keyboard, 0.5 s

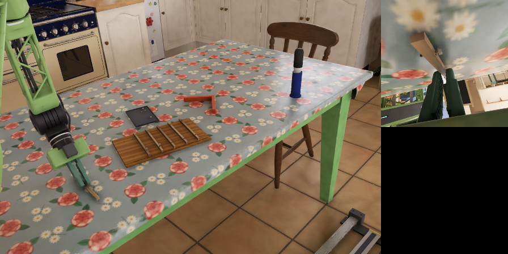R -352 622 770, 47 70 -54, 76 0 65, 8. Base. Camera 633, -4 50 87, 100 7 0

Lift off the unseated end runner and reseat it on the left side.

> a2 f4 x8
